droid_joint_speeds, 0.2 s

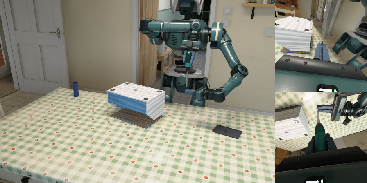R joints 105 -1 -89 94 -100 98 -74, 428 79 391, 43 -9 -90, 21 98 0, 34. L joints 41 32 -51 66 -48 90 -100, 424 89 201, -42 -90 -15, -91 42 0, 2. Torso joints 479. Base. Camera 1869 270 757, -88 -31 -36, -33 94 0

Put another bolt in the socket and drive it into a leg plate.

[0.00, 0.00, 0.00, 0.00, 0.00, 0.00, 0.00, 0.99, 0.01, 0.02, 0.01, 0.05, 0.01, -0.01, 0.04, 0.96, 0.000, 0.000, 0.000, 0.00]
